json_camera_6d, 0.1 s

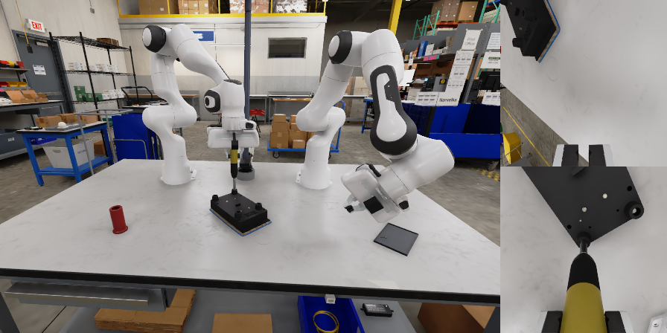R -65 -46 929, -1 94 34, -99 3 -11, 30. L 303 123 701, -71 57 42, 69 66 29, 7. Camera 487, 1 -94 -34
{"right": {"position": [-0.065, -0.046, 0.929], "rotation": [0.112, 0.334, -0.936, -0.994, 0.030, -0.108], "gripper": 0.030}, "left": {"position": [0.303, 0.123, 0.701], "rotation": [0.113, -0.493, 0.863, 0.695, 0.660, 0.285], "gripper": 0.007}}

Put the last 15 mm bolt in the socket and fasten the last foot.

{"right": {"position": [-0.066, -0.041, 0.931], "rotation": [0.112, 0.332, -0.937, -0.994, 0.034, -0.107], "gripper": 0.001}, "left": {"position": [0.344, 0.133, 0.710], "rotation": [0.376, -0.241, 0.895, 0.730, 0.671, -0.126], "gripper": 0.009}}
